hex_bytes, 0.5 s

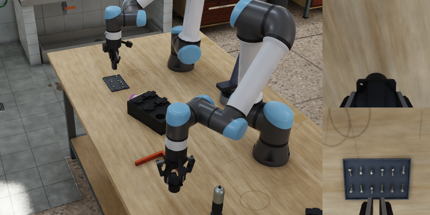R -217 1075 2004, -1 100 -1, 41 -1 -91, 8. L 68 1086 1189, 0 100 1, -98 0 -22, 49. Camera 1946, 1 55 83, 100 -2 0

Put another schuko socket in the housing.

7FF8018008008007FFE482847A06EC82A75BB7D95E
